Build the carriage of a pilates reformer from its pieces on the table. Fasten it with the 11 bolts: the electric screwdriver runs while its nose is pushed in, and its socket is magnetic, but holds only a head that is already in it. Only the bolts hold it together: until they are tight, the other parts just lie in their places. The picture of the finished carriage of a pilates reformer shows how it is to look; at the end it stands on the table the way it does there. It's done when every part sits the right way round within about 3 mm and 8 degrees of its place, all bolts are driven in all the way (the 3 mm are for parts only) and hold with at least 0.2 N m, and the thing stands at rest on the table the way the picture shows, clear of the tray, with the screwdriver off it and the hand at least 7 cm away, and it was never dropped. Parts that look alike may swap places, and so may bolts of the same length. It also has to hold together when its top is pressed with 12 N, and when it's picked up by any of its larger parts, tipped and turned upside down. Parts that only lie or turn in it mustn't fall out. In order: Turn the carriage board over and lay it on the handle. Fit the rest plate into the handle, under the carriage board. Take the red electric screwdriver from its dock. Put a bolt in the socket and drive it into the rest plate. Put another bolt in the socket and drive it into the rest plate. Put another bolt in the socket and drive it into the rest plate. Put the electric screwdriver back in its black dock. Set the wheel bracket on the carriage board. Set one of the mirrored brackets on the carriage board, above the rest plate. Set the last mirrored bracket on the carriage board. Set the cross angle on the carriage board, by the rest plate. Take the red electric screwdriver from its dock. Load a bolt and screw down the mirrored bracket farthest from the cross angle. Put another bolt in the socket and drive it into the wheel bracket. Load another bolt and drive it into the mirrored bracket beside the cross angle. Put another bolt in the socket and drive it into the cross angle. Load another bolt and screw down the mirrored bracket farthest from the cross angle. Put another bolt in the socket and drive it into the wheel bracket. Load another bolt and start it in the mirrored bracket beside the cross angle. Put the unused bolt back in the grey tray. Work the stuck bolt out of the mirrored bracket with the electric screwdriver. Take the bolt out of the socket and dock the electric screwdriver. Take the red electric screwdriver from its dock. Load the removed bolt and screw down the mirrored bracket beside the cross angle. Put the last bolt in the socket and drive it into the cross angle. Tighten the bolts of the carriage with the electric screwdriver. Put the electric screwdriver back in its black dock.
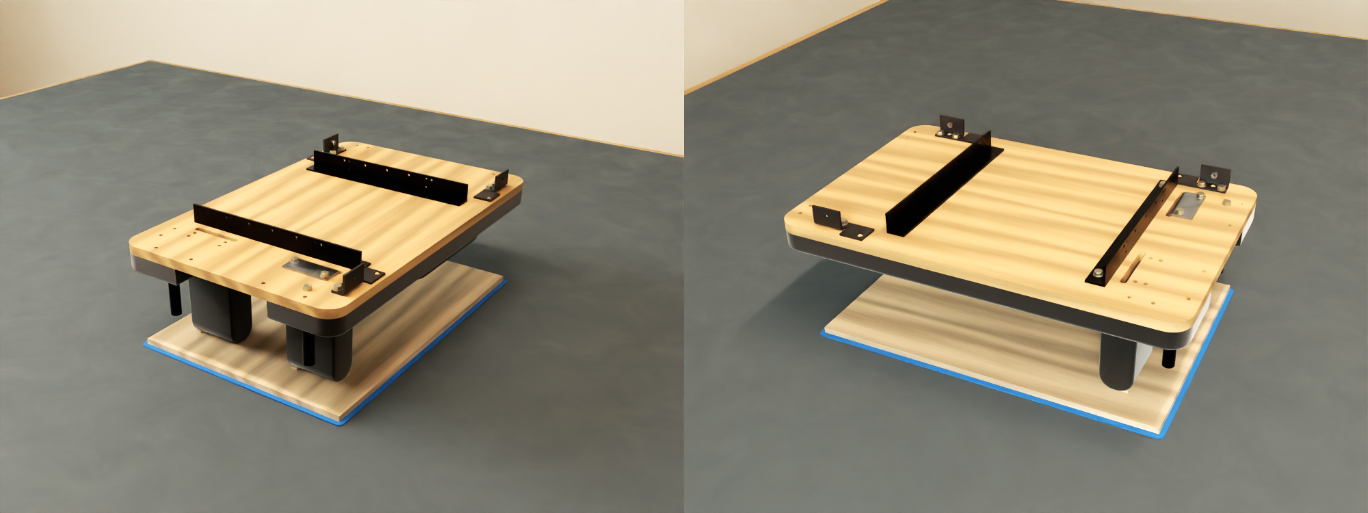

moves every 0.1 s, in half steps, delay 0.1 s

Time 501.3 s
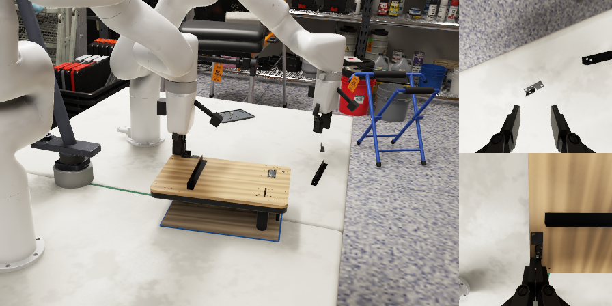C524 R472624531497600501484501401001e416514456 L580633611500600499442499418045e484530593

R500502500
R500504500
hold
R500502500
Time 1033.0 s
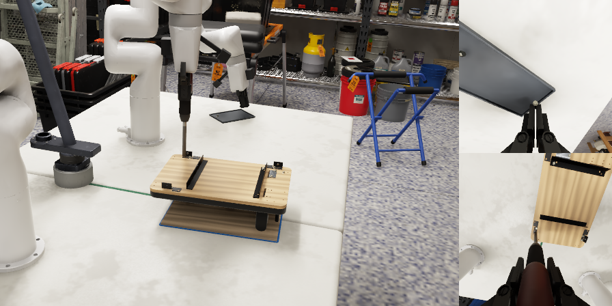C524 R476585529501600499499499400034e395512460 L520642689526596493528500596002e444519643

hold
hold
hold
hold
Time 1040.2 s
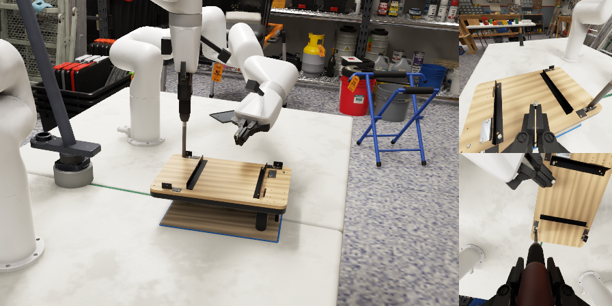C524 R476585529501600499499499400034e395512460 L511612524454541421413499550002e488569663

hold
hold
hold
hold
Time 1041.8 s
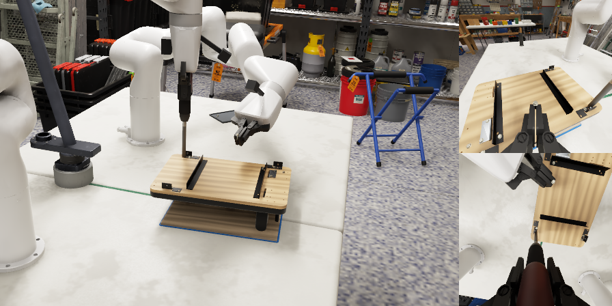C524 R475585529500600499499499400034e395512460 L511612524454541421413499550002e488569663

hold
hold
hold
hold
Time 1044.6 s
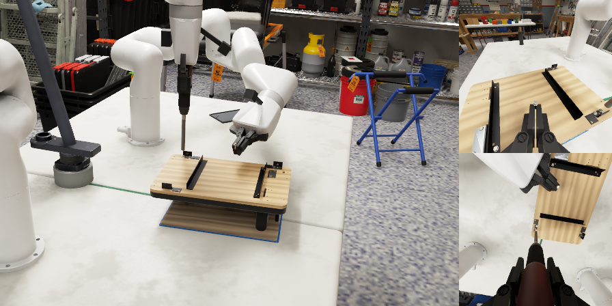C524 R476579529500600499500499400034e395512460 L510616518454541421414499550002e493570659

R542462475 L495504493
R557464465
R573466456
R581468452501498498500
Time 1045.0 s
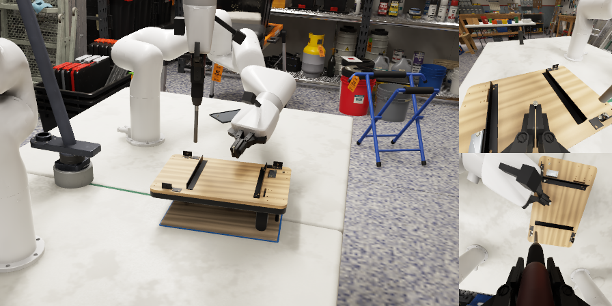C524 R489570521500600499500499400034e402512460 L509617517454541421413500550002e493570658

R580474453
R568478461503500499500
R551484471
R540486479501500498500
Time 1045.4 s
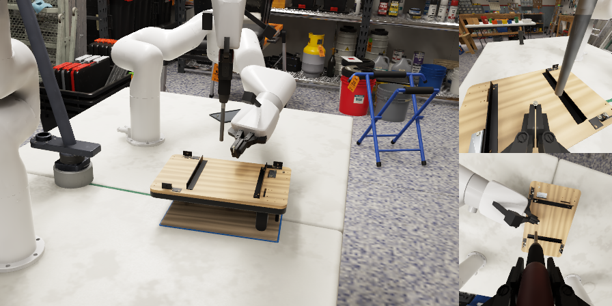C524 R502567514500600501500501400034e412513458 L509617517454541421413499550002e493570658

R521492491
hold
hold
hold
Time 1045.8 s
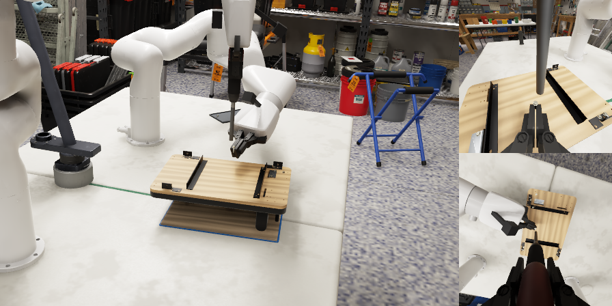C524 R505566513501600501500501400034e414514458 L509617517454541421413499550002e493570658

hold
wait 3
Le500486496
Le497452485
Le494426474
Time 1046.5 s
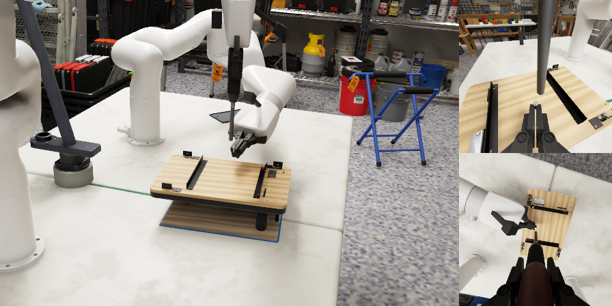C524 R505566513501600501500501400034e414514458 L509617518454541421413499550002e493566657

Le490418465
Le486418460
Le485422454
Le480422450
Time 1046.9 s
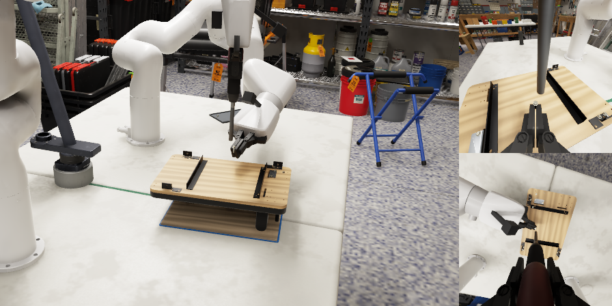C524 R505566513501600501500501400034e414514458 L509617517454541421414499550002e491549649

Le477424443
Le474428437
L500500500502500501500e468430431
L500500500e465436425
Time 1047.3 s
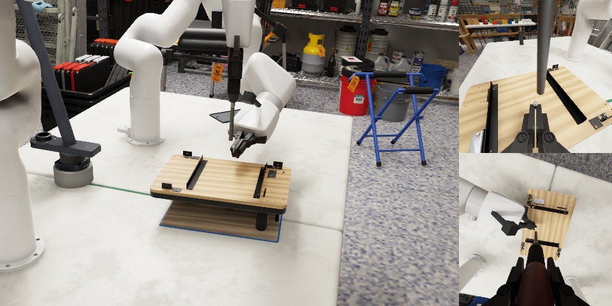C524 R505566513501600501500501400034e414514458 L509617517454541421413499550002e485534636

Le464444422
Le463454424
Le472470447
hold
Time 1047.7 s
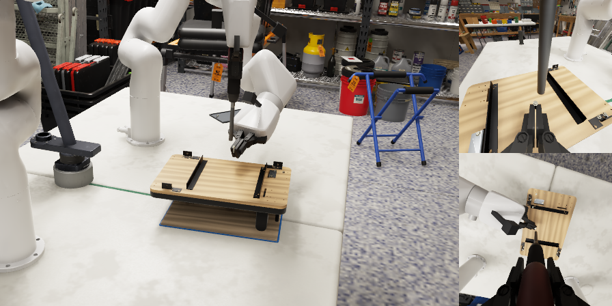C524 R505566513501600501500501400034e414514458 L509617517454541421414499550002e478524621

L502500501500500500500
hold
L500500500
hold
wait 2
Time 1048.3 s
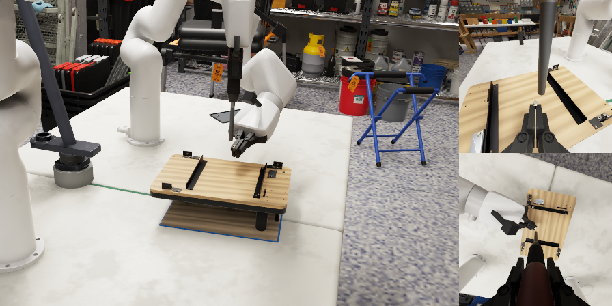C524 R505566513501600501500501400034e414514458 L509617517454541421414499550002e478524621

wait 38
L498498499
L496494500
L494490499
L491486500
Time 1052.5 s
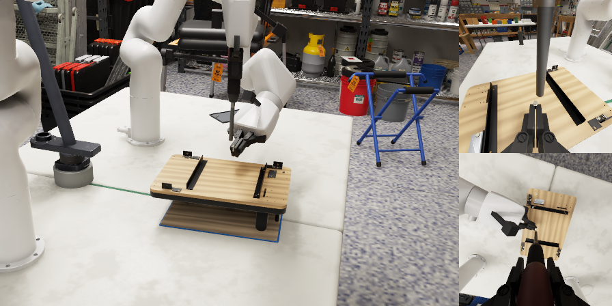C524 R505566513501600501500501400034e414514458 L509615517454541421413499550002e477523621

L490486501
L495490501
L497492501
L498494499
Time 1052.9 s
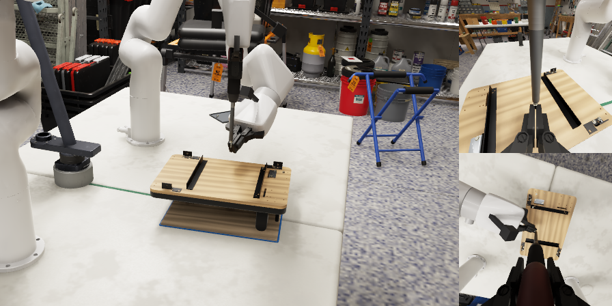C524 R505566513501600501500501400034e414514458 L507613517454541421413499550002e474521620

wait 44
L500498500
hold
hold
L501498498
L502498497
hold
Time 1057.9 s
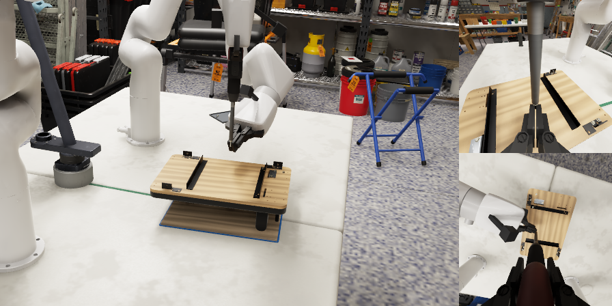C524 R505566513501600501500501400034e414514458 L507613517454541421413499550002e474521620

hold
hold
L499498502
R500496500500514500500
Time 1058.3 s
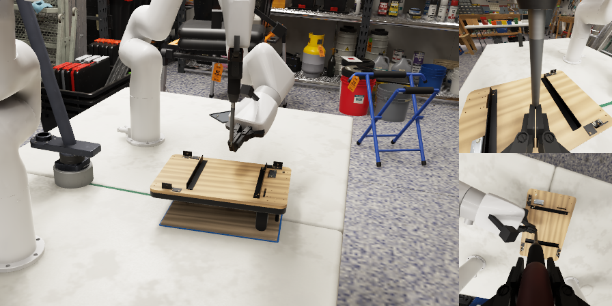C524 R505566513501600501500501400034e413514458 L507613517454541421414499550002e474521620

R500496500500532500500
R500498500500542500500
R500498500500546500500
R500498500500548500500
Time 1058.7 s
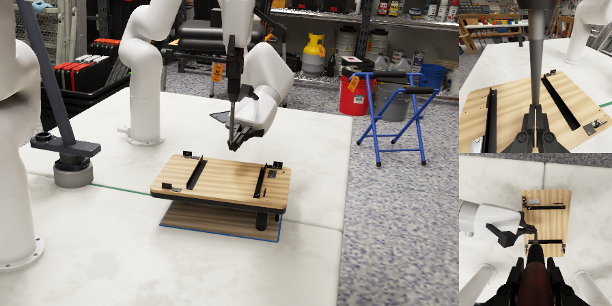C524 R504566513501600500473500404034e413514458 L507612517454541421414499550002e474521620

R500498500500548500500
R500498500500548500500
R500498500500546500500
R500498500500546500500
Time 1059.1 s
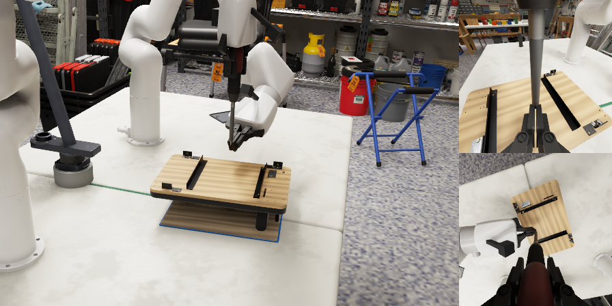C524 R504566513501600500441501419034e414514458 L507612517454541421414499550002e474521620

R500498500502546501500
R500498500502546501500
R500498500500542500500
R499498502500538500500
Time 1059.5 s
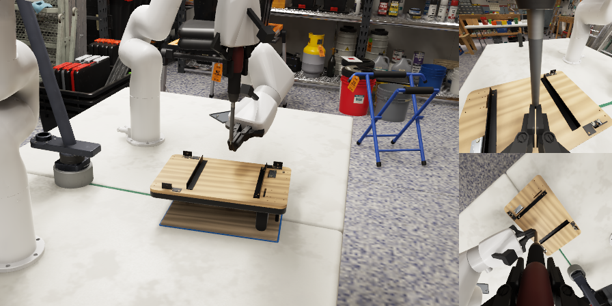C524 R504566514501600499416501445034e414514459 L507612517454541421414499550002e474521620

R499498502500534500500
R500498500502522501500
hold
R500498500502502501500
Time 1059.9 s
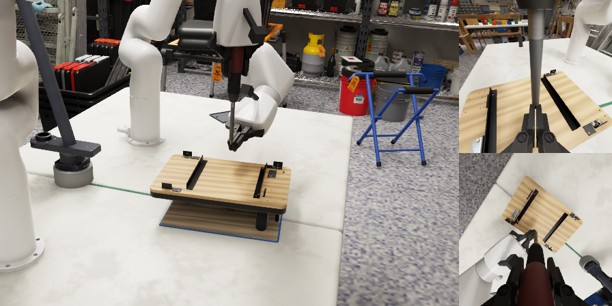C524 R505566514501600500410501457034e414514459 L507612517454541421414499550002e474521620

hold
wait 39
L500498500
hold
hold
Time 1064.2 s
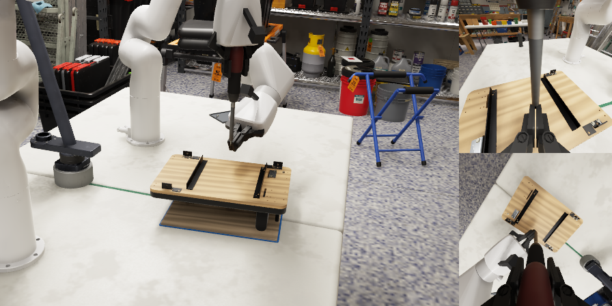C524 R505566514501600500410501457034e414514459 L507612517454541421414499550002e473521620

L500498500
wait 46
L500500500
L500502500
hold
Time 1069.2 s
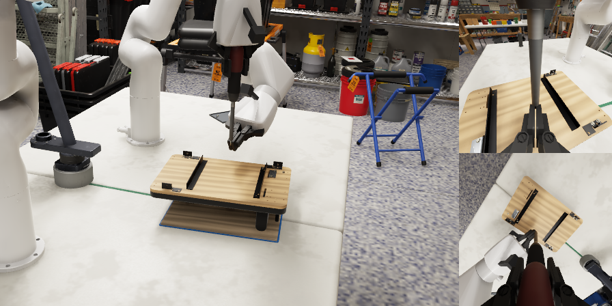C524 R505566514501600500410501457034e414514459 L507612517454541421414499550002e473521620

hold
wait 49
Le499498495
L500502500
L501502498
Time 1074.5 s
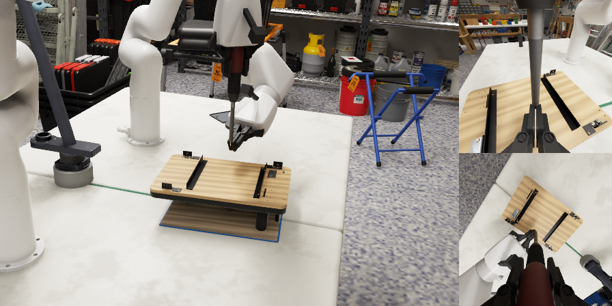C524 R505566514501600500410501457034e414514459 L507612517454541421414499550002e473521620

hold
hold
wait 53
L500502500500500500514
L500502500500500500503
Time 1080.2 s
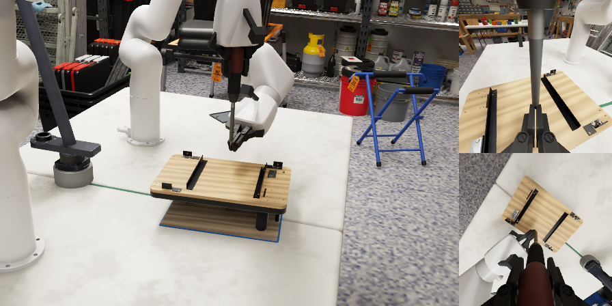C524 R505566514501600500410501457034e414514459 L507613517454540421414499550002e474521620

hold
hold
L501498503
L506494510
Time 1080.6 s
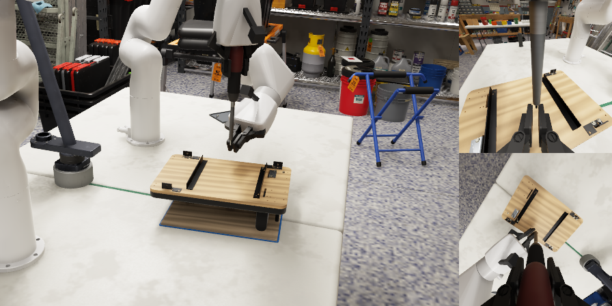C524 R504566514501600500410501457034e414514459 L507613517454541421414499550008e474521620

L513490521
L519486531501498498500
R504500500498496499500 L525484544501494498500e467484497
R514502503498486499500 L527486557505486499500
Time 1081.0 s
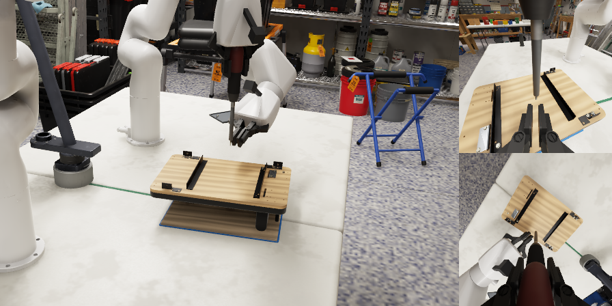C524 R505566514501600500410501455034e414514459 L512610525457542420412500547008e469519620

R528504504500472500500 L530492568509474496500
R544508504500456500500 L528500576515462495500
R559512506500442500500 L522510582521452496500e360478370
R568516509500430500500 L522518586525442496500
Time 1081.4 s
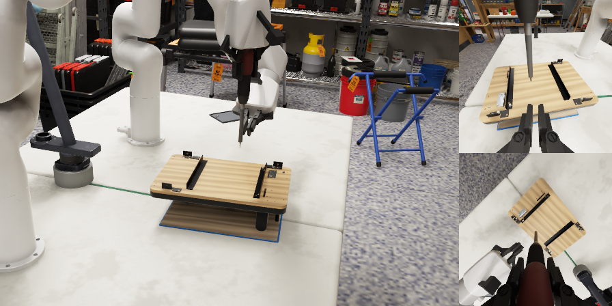C524 R515568515501600500432500427034e423517459 L517610542484554418402498518008e447512603

R576516511500422500500 L525520590525436496500e359530367
R577516510501424498500 L523522589526436499500
R572520511501428498500 L524518592526434503500e400548429
R564522509501438498500 L524518594527432506500
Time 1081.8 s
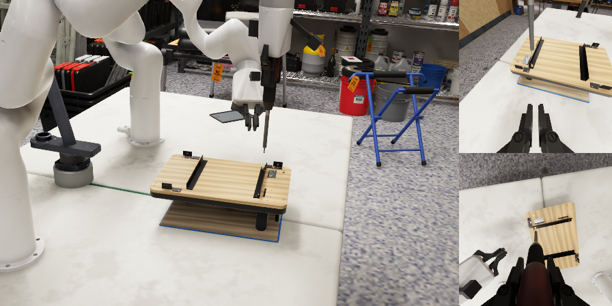C524 R531573517501600501480501402034e440527462 L522614561520569431405498470008e421520580

R547524506500454500500 L524520592526434508500
R529524505500470500500 L522522591525436512500e452544459
R514524503500484500500 L518520589523436516500
R505520503501492498500 L518520591521434519500
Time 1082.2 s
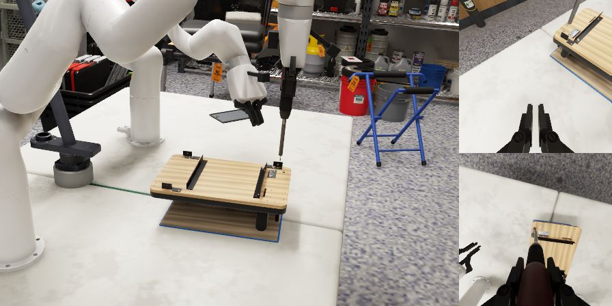C524 R536577518500600501499501400034e447533464 L525618578538581455425498434008e411530570

R502512501 L515518591519434520500
L506518598518434522500
R500498500 L494518596514436524500e522520466
L480518599510434527500
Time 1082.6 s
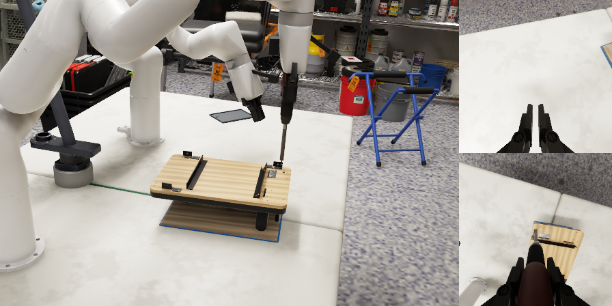C524 R537579518501600501500501400034e446533464 L526622598539591483464498407008e413535562

L469520602509434528500
L462520598505436528500
L457520600500434528500
L455520599498434529500
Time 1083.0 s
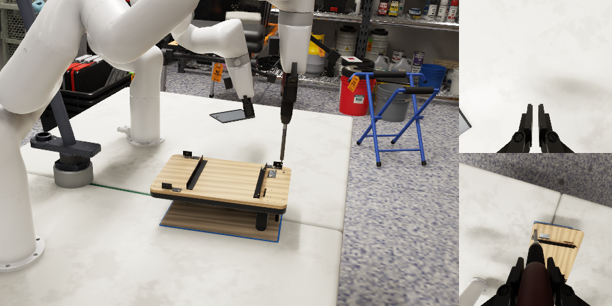C524 R537579518501600501500501400034e446533464 L518626619523597501512498401008e424538556

L456520602496434528500
L460520599491436525500
L460520599486436524500
L460520599484436523500
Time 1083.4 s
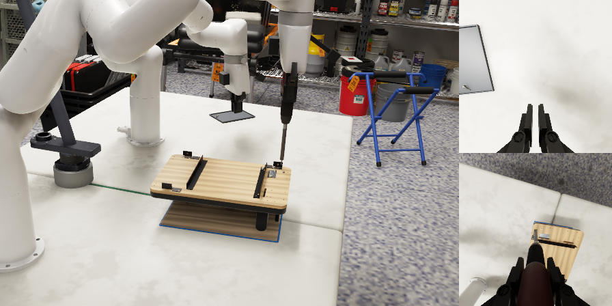C524 R537579518501600501500501400034e446533464 L508631643501600499562499422008e448533559

L459520596484436521500
L459518596480436519500
L460518595479438516500
L464522583481446512500
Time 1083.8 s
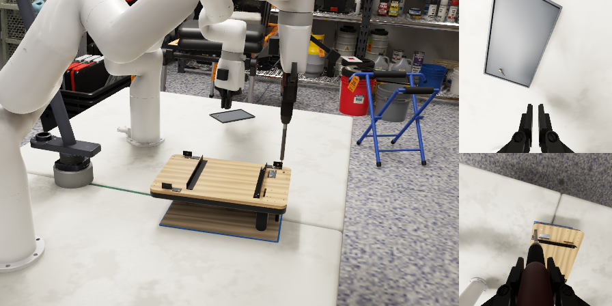C524 R537579518501600501500501400034e446533463 L500634660492598484588499453008e471527581

L471526564484458507500
R498498499499500502500 L480528544491470504500
L486528529495480501500
L496526511
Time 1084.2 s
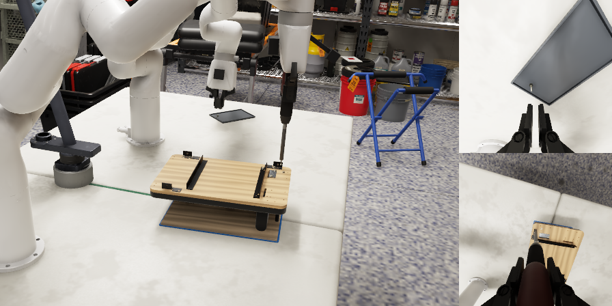C524 R537579518501600501500501400034e446533464 L495641671494596473597500476008e480526597

L497518505
hold
hold
hold
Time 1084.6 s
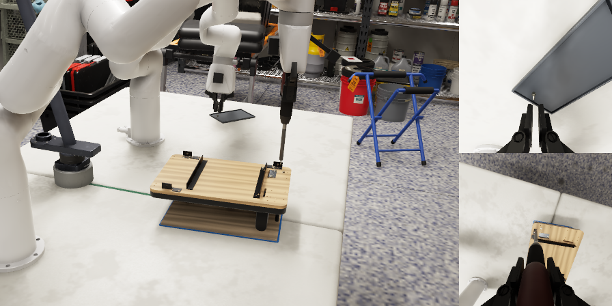C524 R537579518500600501500501400034e446533464 L495642671494596474597499476008e481527599

hold
hold
hold
hold
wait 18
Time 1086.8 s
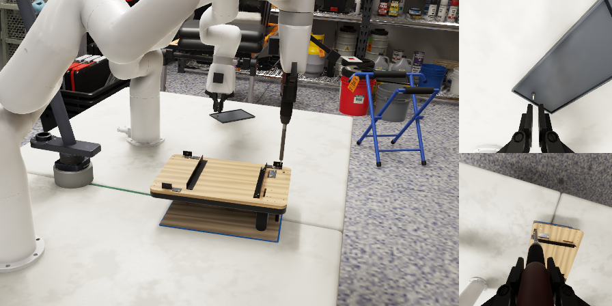C524 R537579518500600501500501400034e446533464 L495642671494596474597499476008e481527599

R500500500
R502502501
R502504501
R502506501
R500506500
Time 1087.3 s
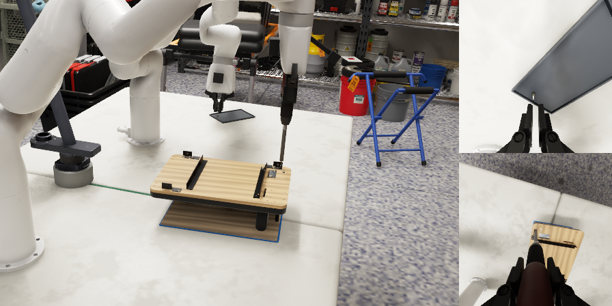C524 R537581518500600501500501400034e447533464 L495642671494596474597499476008e481527599

R501508498
R501506498
R500508500
R500508500
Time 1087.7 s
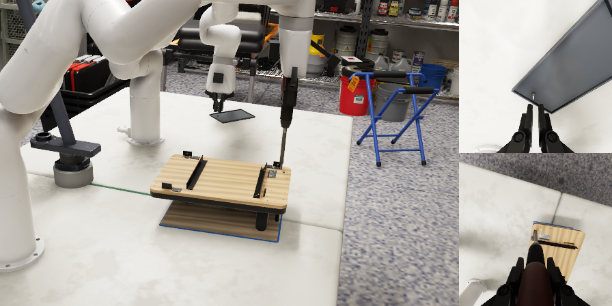C524 R537583518500600501500501400034e447533463 L495642671494596474597499476008e481527599

R500508500
R500506500
R500506500
R500498500
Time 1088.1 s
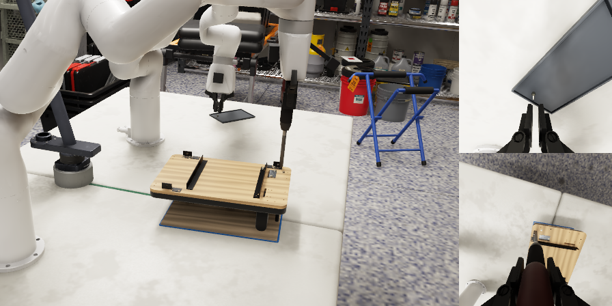C524 R537584518500600501500501400034e446533463 L495642671494596474597499476008e481527599

hold
hold
hold
hold
